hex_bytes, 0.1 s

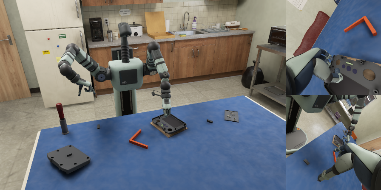R -375 579 1210, 0 100 0, 96 0 26, 59, tips 13 -10 103, 13 85 105, 6 36 62, -8 34 55. L 127 754 1201, 0 100 0, -5 0 100, 18, tips 14 -18 91, 14 -61 92, 6 -37 62, -8 -34 56. Base. Camera 1615, -1 44 90, 100 3 0

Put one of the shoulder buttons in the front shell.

8067FD8197FC80281C4658008008008008008008008008008008008007F580B7EA800800800C78800800800800800800800800800800800800800800800
